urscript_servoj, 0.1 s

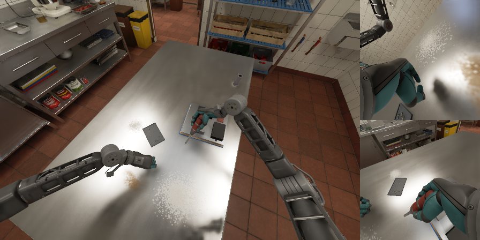R joints 40 31 -36 95 72 -81 30, 528 -84 925, -47 43 -77, 86 40 -30, 27, tips 15 25 124, 24 66 125, 6 67 125, -10 43 56. L joints 45 68 -78 120 92 -40 -75, 375 167 792, 27 -10 -96, 27 96 -3, 2, tips 17 -35 106, 18 -59 108, 6 -43 74, -10 -40 66. Torso joints 326. Base. Head 0 58. Camera 228 0 1476, 52 0 -85, 0 -100 0
servoj([0.7018, 0.5385, -0.6269, 1.6540, 1.2489, -1.4173, 0.5296]) # right
rq_move(183) # right
set_thumb([0.015, 0.025, 0.124]) # right
set_index([0.024, 0.066, 0.125]) # right
set_middle([0.006, 0.067, 0.125]) # right
set_ring([-0.010, 0.043, 0.056]) # right
servoj([0.7904, 1.1875, -1.3644, 2.0917, 1.6011, -0.6938, -1.3056]) # left
rq_move(251) # left
set_thumb([0.017, -0.035, 0.106]) # left
set_index([0.018, -0.059, 0.108]) # left
set_middle([0.006, -0.043, 0.074]) # left
set_ring([-0.010, -0.040, 0.066]) # left
set_torso([0.326])
set_base([0.000, 0.000, 0.0000])
set_head([0.0013, 1.0191])

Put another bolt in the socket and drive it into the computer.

servoj([0.7655, 0.5993, -0.6304, 1.6873, 1.1746, -1.4510, 0.5222]) # right
rq_move(223) # right
set_thumb([0.019, 0.056, 0.113]) # right
set_index([0.021, 0.050, 0.120]) # right
set_middle([0.006, 0.054, 0.121]) # right
servoj([0.7948, 1.1934, -1.3763, 2.1080, 1.4614, -0.6200, -1.0505]) # left
set_thumb([0.017, -0.035, 0.107]) # left
set_index([0.018, -0.060, 0.108]) # left
